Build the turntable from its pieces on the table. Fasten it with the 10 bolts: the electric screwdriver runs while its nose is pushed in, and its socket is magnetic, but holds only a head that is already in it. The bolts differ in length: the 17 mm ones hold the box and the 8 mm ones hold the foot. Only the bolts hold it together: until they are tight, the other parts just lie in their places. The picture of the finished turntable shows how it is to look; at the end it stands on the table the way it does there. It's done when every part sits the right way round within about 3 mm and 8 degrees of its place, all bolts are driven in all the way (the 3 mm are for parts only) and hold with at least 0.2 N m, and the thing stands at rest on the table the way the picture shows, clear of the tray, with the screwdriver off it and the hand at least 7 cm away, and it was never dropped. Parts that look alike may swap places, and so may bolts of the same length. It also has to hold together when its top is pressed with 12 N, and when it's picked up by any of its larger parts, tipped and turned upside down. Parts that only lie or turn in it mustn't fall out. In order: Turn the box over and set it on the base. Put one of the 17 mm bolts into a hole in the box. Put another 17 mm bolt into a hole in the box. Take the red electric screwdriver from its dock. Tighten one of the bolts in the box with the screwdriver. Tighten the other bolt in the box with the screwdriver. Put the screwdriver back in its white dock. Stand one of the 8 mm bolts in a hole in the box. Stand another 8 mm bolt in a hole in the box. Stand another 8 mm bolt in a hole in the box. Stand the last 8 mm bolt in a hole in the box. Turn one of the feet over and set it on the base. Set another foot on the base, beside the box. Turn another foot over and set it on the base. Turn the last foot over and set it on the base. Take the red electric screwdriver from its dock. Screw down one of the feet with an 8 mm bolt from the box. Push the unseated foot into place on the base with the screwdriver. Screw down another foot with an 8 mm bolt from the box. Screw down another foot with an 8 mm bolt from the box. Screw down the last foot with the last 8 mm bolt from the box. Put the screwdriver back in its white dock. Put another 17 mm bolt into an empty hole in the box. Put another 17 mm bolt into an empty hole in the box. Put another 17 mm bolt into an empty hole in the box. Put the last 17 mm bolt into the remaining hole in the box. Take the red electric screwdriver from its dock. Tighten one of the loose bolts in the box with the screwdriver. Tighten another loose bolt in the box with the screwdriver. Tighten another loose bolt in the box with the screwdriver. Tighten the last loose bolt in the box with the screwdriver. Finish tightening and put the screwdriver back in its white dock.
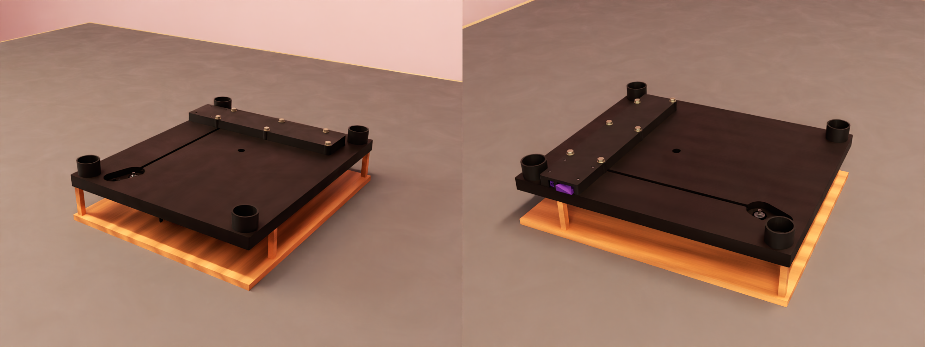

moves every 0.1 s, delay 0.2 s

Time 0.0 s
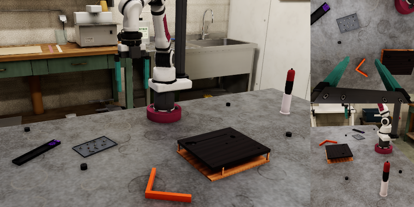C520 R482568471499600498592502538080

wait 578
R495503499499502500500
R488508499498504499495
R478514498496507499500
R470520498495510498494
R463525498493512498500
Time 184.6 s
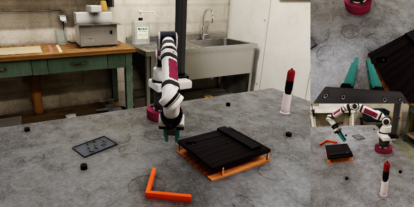C520 R513619477507582556599503485024

R476502502494532504504
R475502502494533505500
R475502503495533506500
R475502504496533507500
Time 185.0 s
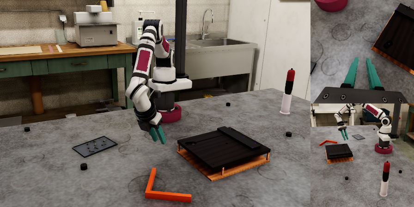C520 R501620477528588539579502438024

R476502504497533507500
R476502505498532507500
R476502506498532508500
R476503507499533508503
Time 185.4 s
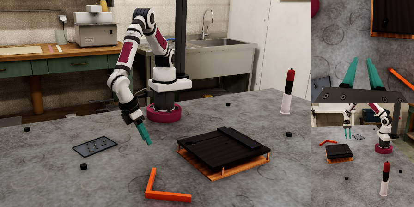C520 R490621480534593516538502407028

R476503508500533508500
R476503509501533508497
R477503509503533507500
R477503509504533507500
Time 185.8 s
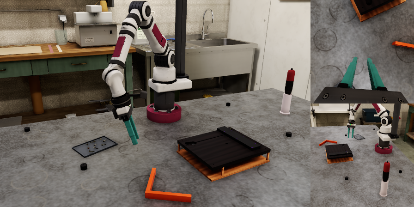C520 R479622484527596499488502401031

R478503510504533507500
R478503511504532507500
R478503511506532506500
R479503512507533505500
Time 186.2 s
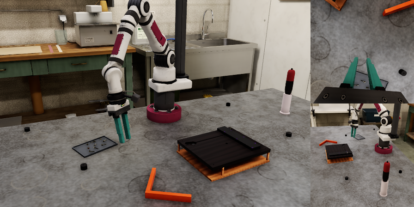C520 R470623489514599492441503420026

R479503513507534504500
R479503513507533504500
R480503514508533503500
R480503515508533502500
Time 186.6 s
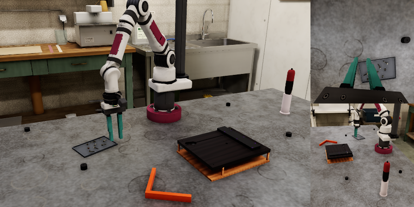C520 R461624495505600497409503459026

R481503515508532501500
R482503514507531500500
R485502512506526500500
R490501509505518500500
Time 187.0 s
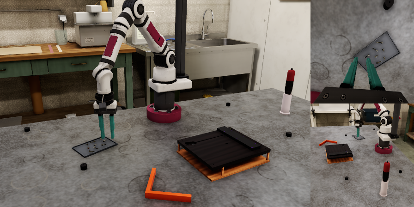C520 R453625501503600506400503508026

R494501505503510500500
R497501502501504500500
hold
hold
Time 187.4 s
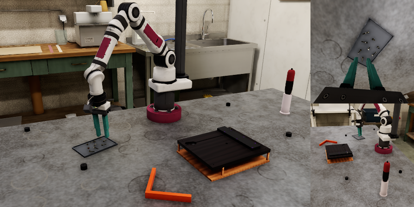C520 R449626504507599511407502537026

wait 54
R500500500500500500487
R501501501500501500500
R501503502
R501506503500501500500
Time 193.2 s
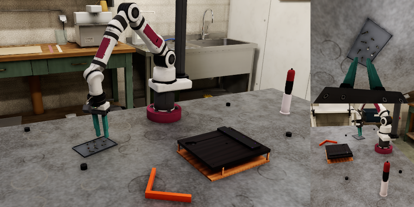C520 R449626505507599511407502537026

R501508503500501500500
R500509502500501500500
R500509501
R500508500
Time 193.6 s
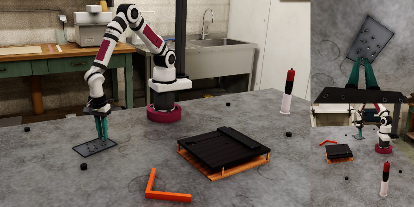C520 R449629506507599511408502539013

R500507500
R500505500
R500503500
R500502500
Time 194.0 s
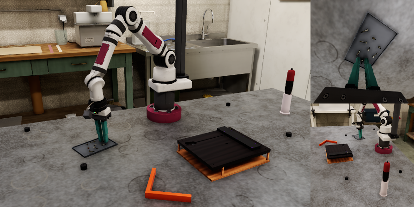C520 R449632506507599511408502539013

hold
R500501500500500500487
hold
hold
hold
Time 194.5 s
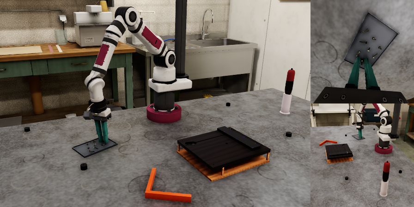C520 R449633506507599511408502539013

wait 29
R501499500
R501496500
R501491499500498500500
R502487496501493500500
R505486492502487499500
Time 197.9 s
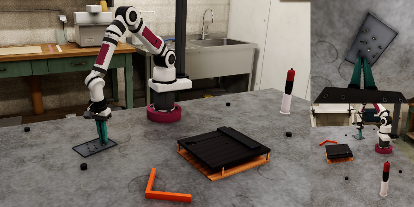C520 R449632506507599511408502539006

R508489488503480498500
R510493484504473498500
R512495483505470498500
R514496482505468498500
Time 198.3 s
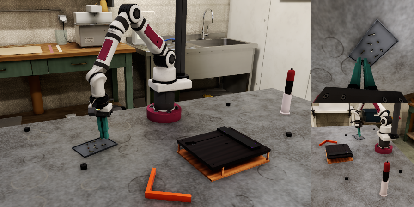C520 R451626502505599515402502521006

R515497481505468497500
R515498481505468497500
R516497482506468497500
R517497483506468497500
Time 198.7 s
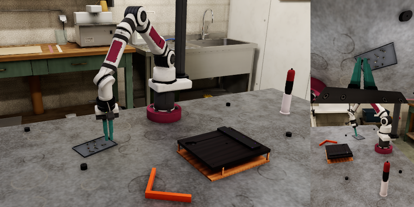C520 R456624496499597523402504479006

R517497483506469497500
R518497483507469498500
R519497484508469498500
R519497484508468497500
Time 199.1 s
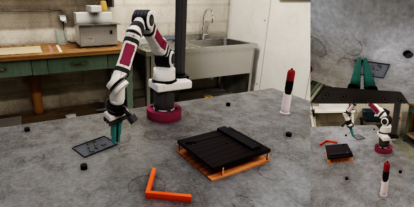C520 R463623486489594531428514432006

R520497484508468497500
R521497485509469498500
R522496485510469498500
R522497486510469498500
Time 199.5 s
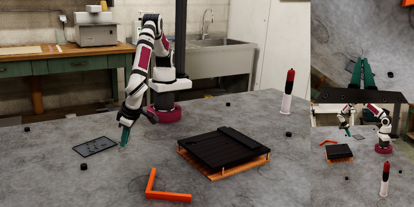C520 R471621478476591534469526409006

R522497486510470499500
R523497486511470499500
R524497487512469499500
R525497488512470500500
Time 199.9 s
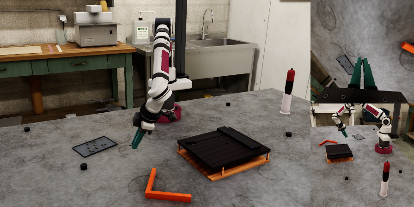C520 R481620471461586533513540409006

R525497488512470501500
R526496488513470501500
R527496489513470501500
R528496490513471502500
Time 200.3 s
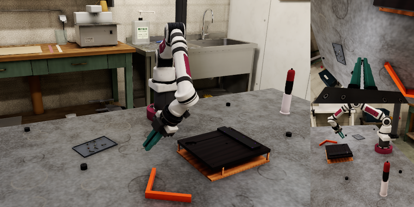C520 R492618465447580527551556434006

R528497491514471503500
R528497491515471503500
R529496491515472504500
R530496492515472505500
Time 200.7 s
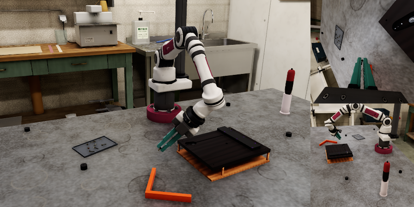C520 R506617460434574516570568475006

R532497494515472506500
R532498495515472507500
R533497495516472508500
R534496496516473509500
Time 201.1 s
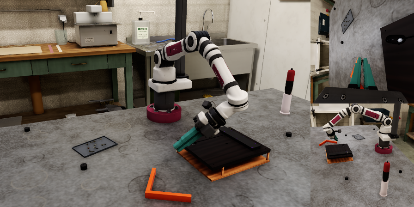C520 R520616457425566502565573522006

R535496498516474510500
R535496499516474511500
R536495500515474512500
R536496501515474513500
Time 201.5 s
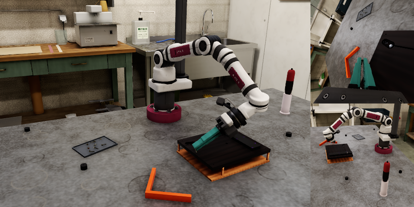C520 R536615455419557484537570562006

R537496503515475514500
R538496504515475515500
R539495505515476516500
R540495507514476517500
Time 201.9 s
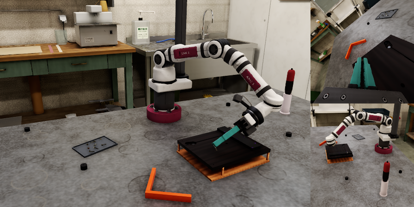C520 R552613457419546464495555583006

R540495509513477518500
R539496511513478519500
R537498512511479519500
R533500511509482517500
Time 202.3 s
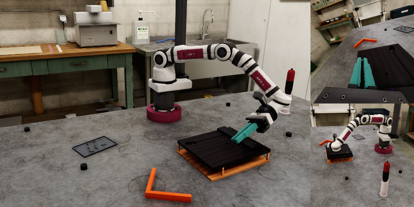C520 R570611461425536444453529583006

R523504507506488512500
R513507504503493507500
R505507502
R501505500
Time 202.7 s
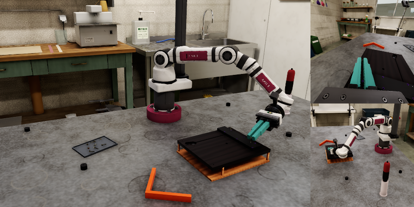C520 R583612466433527430428503570006

hold
hold
hold
hold
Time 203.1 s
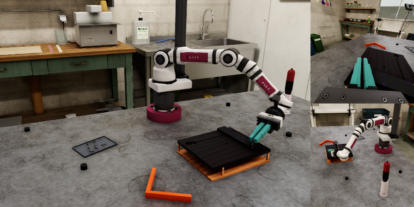C520 R584614467435525429427501568006

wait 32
R500502499
R500505499500500499500
R500505499
hold
hold
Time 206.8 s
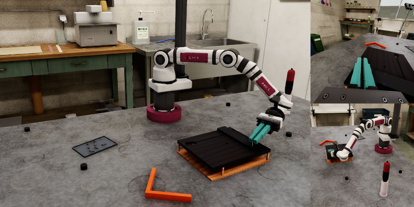C520 R584615466435526429427501568006

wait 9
R500501500
hold
hold
R500501500
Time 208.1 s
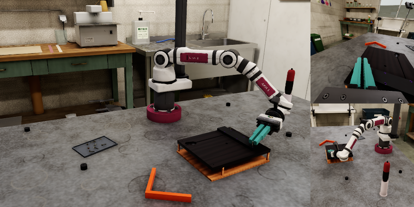C520 R584616466435526429427502568006

hold
hold
R500501500
hold
R500501500
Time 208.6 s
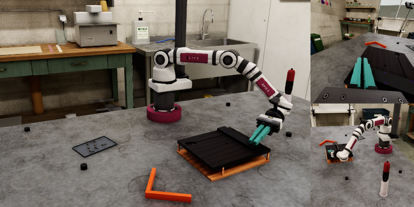C520 R584616466435526429427502568006

R500502500
R500503500
R500503500
R500503500
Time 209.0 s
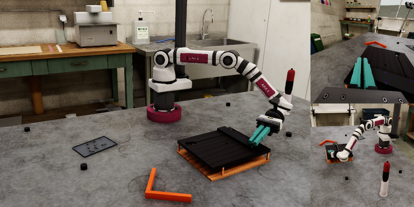C520 R584617466435526429427502568006

R500503500
hold
R500501500
hold
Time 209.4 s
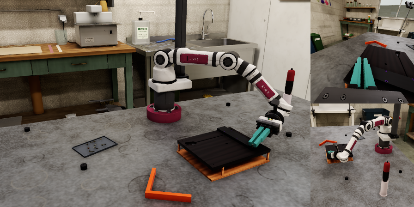C520 R584618466435526429427502568006

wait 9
R500500500500500500514
R500500500500500500506
hold
hold
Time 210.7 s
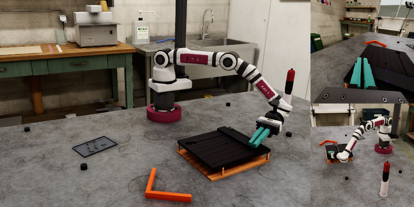C520 R584619466435526429427502568006

hold
R500499500
R500498500
R500495500
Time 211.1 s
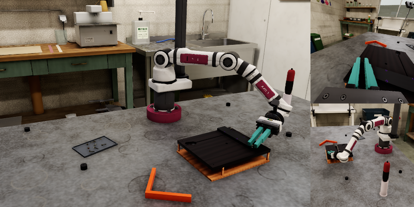C520 R584619466435526429427502568012

R500492500
R500491500
R500491500
R500493500
